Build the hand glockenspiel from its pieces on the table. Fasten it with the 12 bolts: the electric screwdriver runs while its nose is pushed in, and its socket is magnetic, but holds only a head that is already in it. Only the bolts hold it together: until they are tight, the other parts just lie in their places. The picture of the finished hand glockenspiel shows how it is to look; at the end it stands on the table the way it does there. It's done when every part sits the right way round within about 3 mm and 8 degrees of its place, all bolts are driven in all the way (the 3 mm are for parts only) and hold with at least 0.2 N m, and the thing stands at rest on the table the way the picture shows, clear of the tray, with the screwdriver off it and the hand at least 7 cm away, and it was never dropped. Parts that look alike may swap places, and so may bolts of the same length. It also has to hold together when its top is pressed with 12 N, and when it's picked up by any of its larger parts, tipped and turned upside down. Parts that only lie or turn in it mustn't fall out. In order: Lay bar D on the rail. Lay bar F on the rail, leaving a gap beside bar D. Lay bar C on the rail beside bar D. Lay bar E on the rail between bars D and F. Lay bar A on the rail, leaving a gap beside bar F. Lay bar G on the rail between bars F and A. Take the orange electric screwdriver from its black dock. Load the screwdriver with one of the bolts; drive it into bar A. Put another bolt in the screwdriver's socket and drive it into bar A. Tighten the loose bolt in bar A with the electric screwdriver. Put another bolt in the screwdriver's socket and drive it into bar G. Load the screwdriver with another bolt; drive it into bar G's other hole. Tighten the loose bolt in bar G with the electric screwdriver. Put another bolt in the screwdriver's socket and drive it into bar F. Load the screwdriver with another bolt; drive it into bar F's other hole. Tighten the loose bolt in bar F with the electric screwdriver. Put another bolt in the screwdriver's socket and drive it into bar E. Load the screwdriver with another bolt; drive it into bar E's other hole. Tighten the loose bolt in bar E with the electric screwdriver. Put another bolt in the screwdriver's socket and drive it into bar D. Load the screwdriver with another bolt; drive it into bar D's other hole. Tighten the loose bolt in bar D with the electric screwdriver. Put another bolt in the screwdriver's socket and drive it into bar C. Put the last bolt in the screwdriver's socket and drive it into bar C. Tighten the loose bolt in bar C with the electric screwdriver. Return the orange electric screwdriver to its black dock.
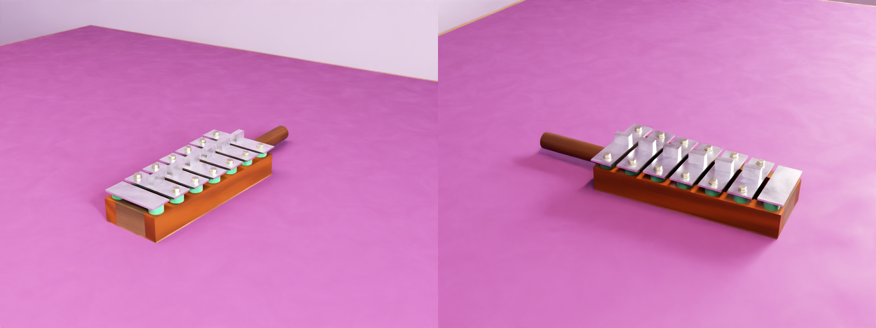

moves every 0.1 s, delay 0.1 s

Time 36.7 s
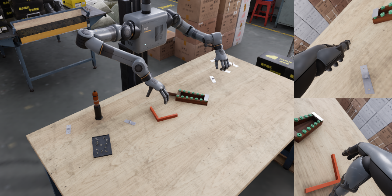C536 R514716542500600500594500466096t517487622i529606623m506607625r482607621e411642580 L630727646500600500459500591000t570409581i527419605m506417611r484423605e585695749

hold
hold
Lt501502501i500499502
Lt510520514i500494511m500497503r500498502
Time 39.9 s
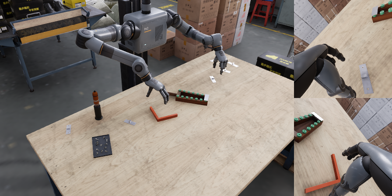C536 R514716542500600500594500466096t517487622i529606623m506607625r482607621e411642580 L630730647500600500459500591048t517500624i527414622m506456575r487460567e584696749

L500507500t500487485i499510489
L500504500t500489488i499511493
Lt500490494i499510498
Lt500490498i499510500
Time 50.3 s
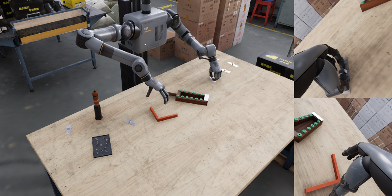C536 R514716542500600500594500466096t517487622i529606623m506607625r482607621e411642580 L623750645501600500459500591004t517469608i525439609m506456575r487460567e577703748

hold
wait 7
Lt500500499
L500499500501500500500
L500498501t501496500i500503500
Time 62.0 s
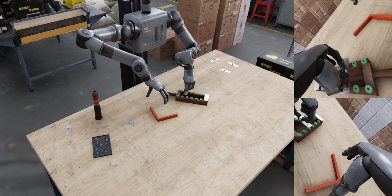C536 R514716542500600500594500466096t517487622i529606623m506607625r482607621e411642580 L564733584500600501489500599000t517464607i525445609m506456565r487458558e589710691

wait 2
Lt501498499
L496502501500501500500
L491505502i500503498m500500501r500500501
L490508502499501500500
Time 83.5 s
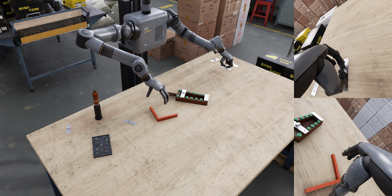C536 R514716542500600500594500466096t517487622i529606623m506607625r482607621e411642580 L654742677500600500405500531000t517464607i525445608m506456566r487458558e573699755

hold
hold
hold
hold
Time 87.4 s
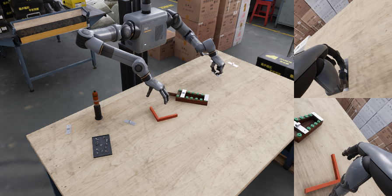C536 R514716542500600500594500466096t517487622i529606623m506607625r482607621e411642580 L623735638500600500429500570000t518464607i525445609m506456566r487458558e584702742

L469496461500513500500
L470496461500514500500
L470495462499514500500
L470495463499513501500
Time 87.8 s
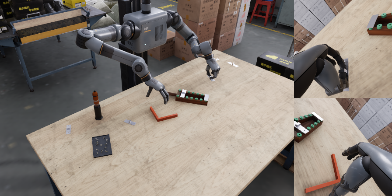C536 R514716542500600500594500466096t517487622i529606623m506607625r482607621e411642580 L609733621501600500445500584000t518464607i525445609m506456566r487458558e590705729

L471495463500513501500
L471495462500513500500
L470496461499513500500
L470496462499514501500
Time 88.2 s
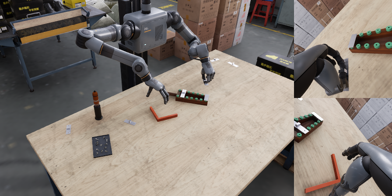C536 R514716542500600500594500466096t517487622i529606623m506607625r482607621e411642580 L596732604500600500463500593000t518464607i525445609m506456566r487458558e593707714

L471495463499513501500
L471496463499513500500
L472497464500513500500
L476499469500511500500
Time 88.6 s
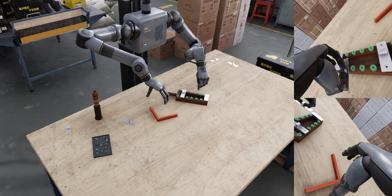C536 R514716542500600500594500466096t517487622i529606623m506607625r482607621e411642580 L584730587500600501482499598000t518464607i525445609m506456566r487458558e594707697

L481502476499508500500
L489507487t500497499
L495510495499502500500
L499507500
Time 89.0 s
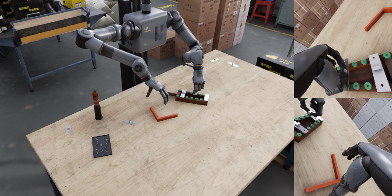C536 R514716542500600500594500466096t517487622i529606623m506607625r482607621e411642580 L578733580500600500490500600000t517464607i525445609m506456566r487458558e592707690

hold
hold
hold
L500500500
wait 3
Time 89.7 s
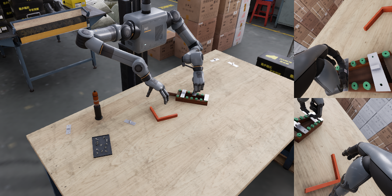C536 R514716542500600500594500466096t517487622i529606623m506607625r482607621e411642580 L578733581500600500490500600000t517464607i525445609m506456566r487458558e592707691

hold
hold
Lt501497499
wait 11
Li500503498
hold
hold
L498501500
L493504499500499501500t501498499i500503499
L490507499m500500501r500500501
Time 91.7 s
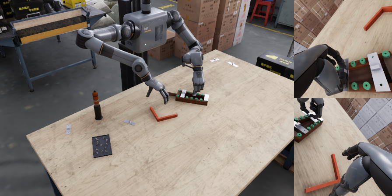C536 R514716542500600500594500466096t517487622i529606623m506607625r482607621e411642580 L577734580500600500490500600000t517464607i525445609m506456566r487458558e591707691

L492510500i500502499
L495511501r500500502
L498509501m500500501e501500501
L499506500
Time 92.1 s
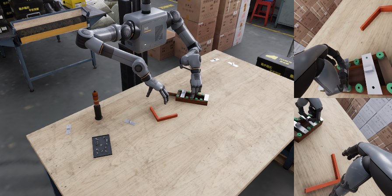C536 R514717542500600500594500466096t517487622i529606623m506607625r482607621e411642580 L574738580500600500490500599000t517464607i525445609m506456567r487458559e590709691

L500504500500502500500m500500501
L500502500500504500500m500500501r500501501
L500501500500506500500
L500501500500508500500
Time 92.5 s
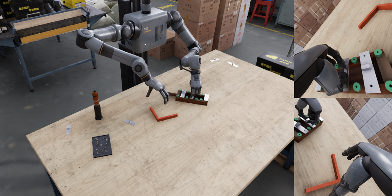C536 R514716542500600500594500466096t517487622i529606623m506607625r482607621e411642580 L574740580500600500494500600000t517464607i525445609m506456568r487459560e591708691

L501501500500509500500
L501500500500508500500
L500500500500505500500m500500501
L500500500500503500500
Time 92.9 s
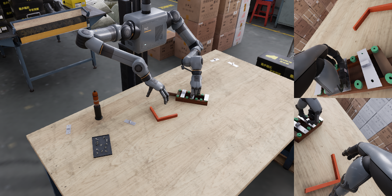C536 R514716542500600500594500466096t517487622i529606623m506607625r482607621e411642580 L574740580500600500506500600000t518464607i525446608m506456568r487459561e593706692

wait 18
Lt500498499
hold
hold
hold
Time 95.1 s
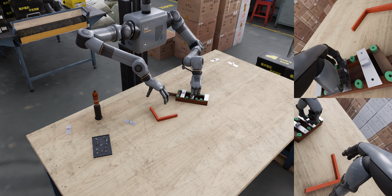C536 R514716542500600500594500466096t517487622i529606623m506607625r482607621e411642580 L574740580500600500508500600000t517464607i525446608m506456569r487459561e594706692

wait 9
Lt500499500i500501500
Lt500501500i500499500
hold
Lt500502500i500498500
Lt500504500i501494500m500500503r500500502
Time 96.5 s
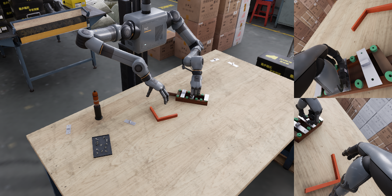C536 R514716542500600500594500466096t517487622i529606623m506607625r482607621e411642580 L574740580500600500508500600000t517465607i525445608m506456569r487459561e594706692

Lm500500504r500501504
Lm500500504r500501504
Lm500500503r500500503
Lm500500502r500500502
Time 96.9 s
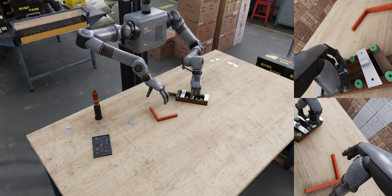C536 R514716542500600500594500466096t517487622i529606623m506607625r482607621e411642580 L574740580500600500508500600004t517468607i525439608m506456574r487460566e594706692

hold
L500496500r500500501
L499491500
L501487500
L503485500
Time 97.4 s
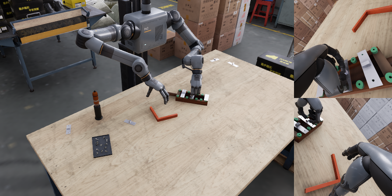C536 R514716542500600500594500466096t517487622i529606623m506607625r482607621e411642580 L574737580500600500507500600004t517468607i525439608m506456574r487460566e594705691

L506482500
L511480499
L511481499
L509484500
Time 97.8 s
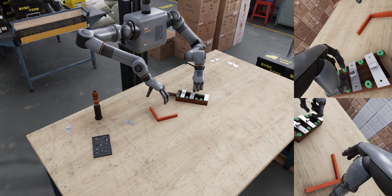C536 R514716542500600500594500466096t517487622i529606623m506607625r482607621e411642580 L578729580500600500507500600004t517468607i525439608m506456574r487460566e597702690

L505490500
L502496500
hold
hold
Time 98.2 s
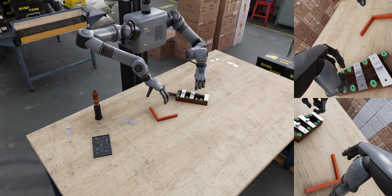C536 R514716542500600500594500466096t517487622i529606623m506607625r482607621e411642580 L580726580500600500508500600004t517468607i525439608m506456574r487460566e598701690

hold
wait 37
L503500504
L508500510500498500500
L514501517500496500500
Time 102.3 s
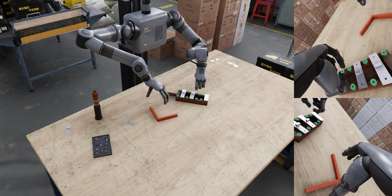C536 R514717542500600500594500466096t517487622i529606623m506607625r482607621e411642580 L581726582500600500506500600004t517468607i525439608m506456574r487460566e598701692

L519501523500495500500
L524501529500493500500
L528502535500492500500
L530502538500491500500
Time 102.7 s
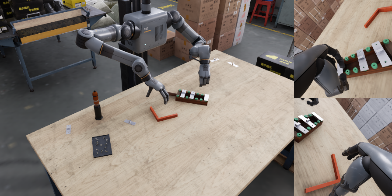C536 R514717542500600500594500466096t517487622i529606623m506607625r482607621e411642580 L591727594500600499496501600004t517468607i525439608m506456574r487460566e600701706

L531502539501491500500
L531503539501491500500
L531503538500491500500
L531503538500491500500
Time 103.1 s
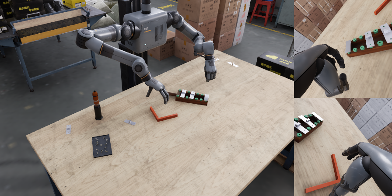C536 R514717542500600500594500466096t517487622i529606623m506607625r482607621e411642580 L605728612500600499482501598004t517468607i525439608m506456574r487460566e599698724

L531502539501491500500
L531502539501491500500
L532502538501491500500
L531502538500491500500
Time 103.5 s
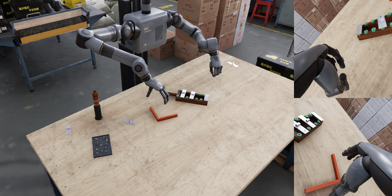C536 R514716542500600500594500466096t517487622i529606623m506607625r482607621e411642580 L619729629500600500469500595004t517468607i525439608m506456574r487460566e595693740

L531502539500491499500
L530502539501491499500
L531502538501491500500
L531503538501491500500
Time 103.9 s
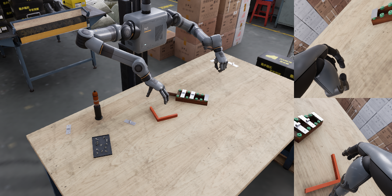C536 R514716542500600500594500466096t517487622i529606623m506607625r482607621e411642580 L632729646500600500456500590004t517468607i525439608m506456574r487460566e589688751

L531502538500491500500
L532502539500491500500
L531502539501491500500
L531503539501491500500
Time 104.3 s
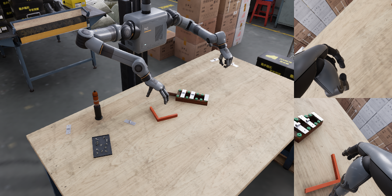C536 R514716542500600500594500466096t517487622i529606623m506607625r482607621e411642580 L646730663500600500444500583004t517468607i525439608m506456574r487460566e584685758

L531503538500491500500
L532503539500491500500
L532502539501491499500
L531501538501491499500
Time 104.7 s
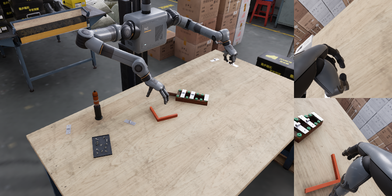C536 R514716542500600500594500466096t517487622i529606623m506607625r482607621e411642580 L660732680500600500434500575004t517468607i525439608m506456574r487460566e580684761

L530501538501491500500
L530502538500491500500
L530502537500491499500
L527502533500492500500
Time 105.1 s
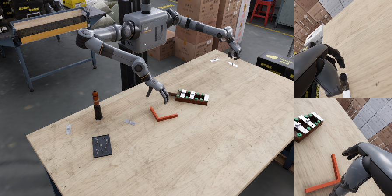C536 R514716542500600500594500466096t517487622i529606623m506607625r482607621e411642580 L673732697500600500424500565004t517468607i525439608m506456574r487460566e580683762

L523501529501493500500
L517501522501495500500
L512501516500496499500
L507500509
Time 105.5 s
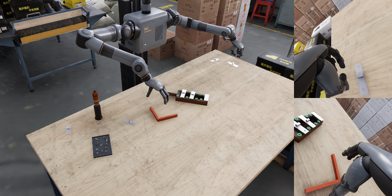C536 R514716542500600500594500466096t517487622i529606623m506607625r482607621e411642580 L681733707500600500419500558004t517468607i525439608m506456574r487460566e582683761

L503500503
hold
L500500500
hold
hold
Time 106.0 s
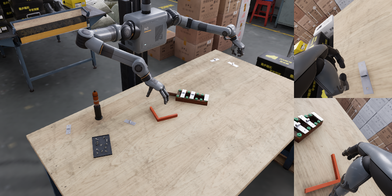C536 R514716542500600500594500466096t517487622i529606623m506607625r482607621e411642580 L682733708500600500419500558004t517468607i525439608m506456574r487460566e582683761

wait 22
L498503498
L495509495
L491516492501499500500
L488521489
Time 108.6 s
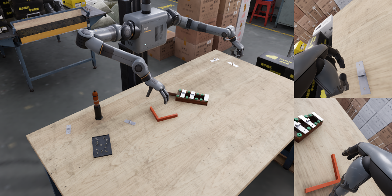C536 R514716542500600500594500466096t517487622i529606623m506607625r482607621e411642580 L680737706500600500418500558004t517468607i525439608m506456574r487460566e581684761

L489522489
L492521493
L496518497
L499514499
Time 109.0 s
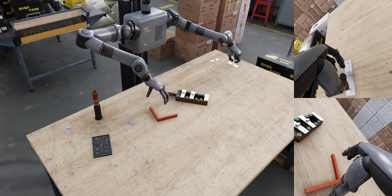C536 R514716542500600500594500466096t517487622i529606623m506607625r482607621e411642580 L677746703500600501418500557004t517468607i525439608m506456574r487460566e579689760

L499510500
L499508500
L500505500
L500502500
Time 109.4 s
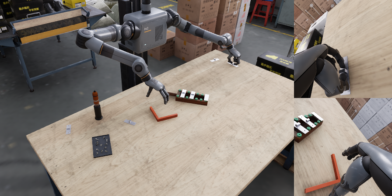C536 R514716542500600500594500466096t517487622i529606623m506607625r482607621e411642580 L676750703500600501418500557004t517468607i525439608m506456574r487460566e579690759

hold
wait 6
L500499500500499500500
L500498500t500497500i500503500
Lt500495500i500504500
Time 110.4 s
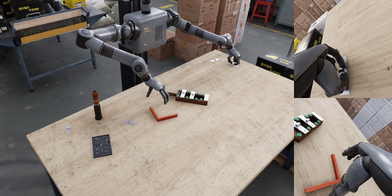C536 R514716542500600500594500466096t517487622i529606623m506607625r482607621e411642580 L676749703500600501418500557004t517468607i525439608m506456574r487460566e578690759

Li500504500
Li500504500
Lt500501500i500504500
Lt500501500i500501500
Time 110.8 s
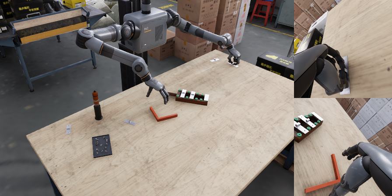C536 R514716542500600500594500466096t517487622i529606623m506607625r482607621e411642580 L676749703500600501418500557000t517465607i525444609m506456574r487460566e578690759

Lt501498498i500502498m500500498r500500498
Lm500500497r500500497
Lt501495499i500503499
Lt500496499m500500497r500500497
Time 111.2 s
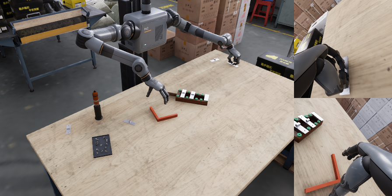C536 R514716542500600500594500466096t517487622i529606623m506607625r482607621e411642580 L676749703500600501418500557000t517464607i525444608m506456572r487460564e578690759

Lm500500497r500500497
Li500503498m500500497
Li500504498m500500497r500500497
L500498500m500500497
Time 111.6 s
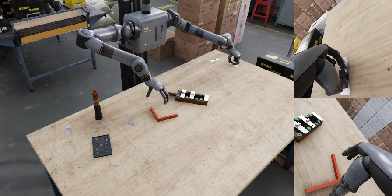C536 R514716542500600500594500466096t517487622i529606623m506607625r482607621e411642580 L676749703500600501418500557000t517464607i525445609m506456568r487460561e578690759

L500496500m500500497r500499498
L500494500
L500492500r500499499
L500489500r500499499
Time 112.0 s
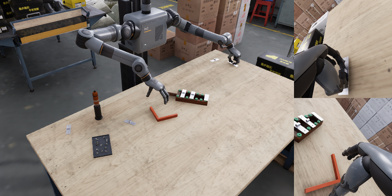C536 R514716542500600500594500466096t517487622i529606623m506607625r482607621e411642580 L676747703500600501418500557000t517464607i525445609m506456565r487459559e579689759

L500488500
L500490500
L500493500e502494503
L500496500
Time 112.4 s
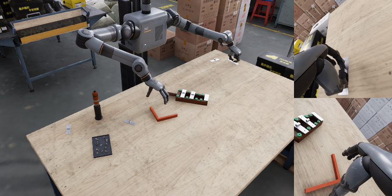C536 R514717542500600500594500466096t517487622i529606623m506607625r482607621e411642580 L676743703500600501418500557000t517464607i525445609m506456565r487458558e579687761

hold
hold
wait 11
Lt502497499
hold
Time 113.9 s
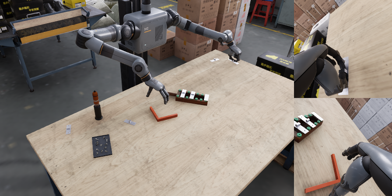C536 R514716542500600500594500466096t517487622i529606623m506607625r482607621e411642580 L676742703500600501418500557000t517464607i525445609m506456565r487458558e579687761

hold
Lt501497499
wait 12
Lt500497499
hold
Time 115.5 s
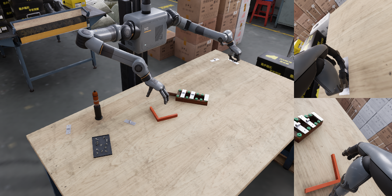C536 R514716542500600500594500466096t517487622i529606623m506607625r482607621e411642580 L676742703500600501418500557000t518464607i525445609m506456565r487458558e579687761

hold
hold
L499496499
L497490497500501500500
